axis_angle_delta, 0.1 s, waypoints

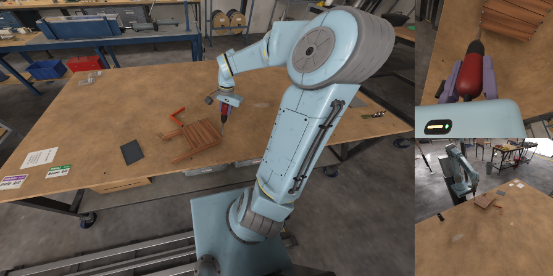R 480 9 252, -6 6 -100, 71 70 0, 31. Base. Camera 13 170 676, 60 -12 -79, -20 -98 0

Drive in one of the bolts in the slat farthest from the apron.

position: 0.0 -0.1 -0.5; rotation: 0.81 -0.02 -0.58 0.6; gripper: 0.0
base: 0.0 0.0 0.0
